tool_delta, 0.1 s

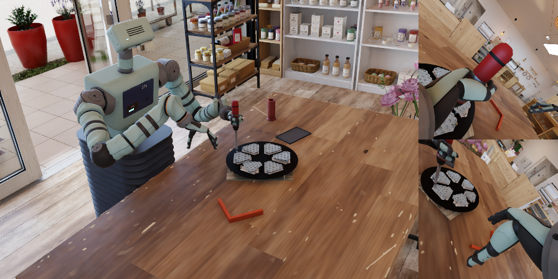R -82 791 1396, 1 100 0, 100 -1 -3, 81, tips 13 -11 103, 18 87 105, 3 89 105. L 39 806 1591, -28 -1 -96, -96 -9 28, 0, tips 29 -53 87, 16 -30 58, 4 -30 58. Base. Camera 1007, -3 48 88, 100 7 0

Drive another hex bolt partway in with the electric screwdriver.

R500500500t500500500i500501499m500500500 L499499500500500500500t499497498i501492489m500491492 B500500500
